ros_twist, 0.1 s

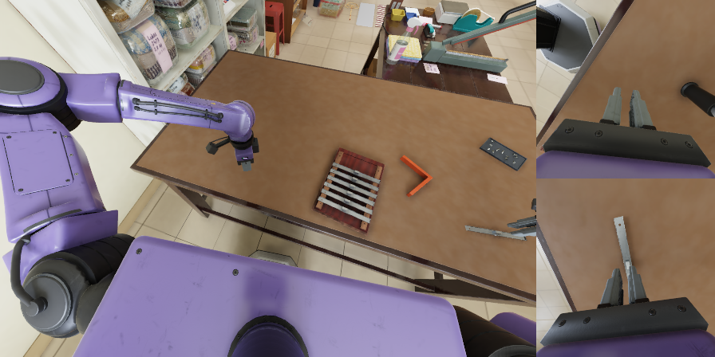R 389 -728 69, 0 0 -100, 100 -2 0, 15. L 439 150 110, 0 0 -100, 93 37 0, 19. Base. Camera 114 12 642, 47 9 -88, 19 -98 0

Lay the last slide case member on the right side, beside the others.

right_twist: {linear: {x: 0.012, y: -0.009, z: -0.072}, angular: {x: 0.00, y: 0.00, z: 0.04}}
right_gripper: {position: 0.015}
left_twist: {linear: {x: 0.000, y: 0.000, z: 0.000}, angular: {x: 0.00, y: 0.00, z: 0.00}}
left_gripper: {position: 0.019}
cmd_vel: {linear: {x: 0.000, y: 0.000}, angular: {z: 0.00}}
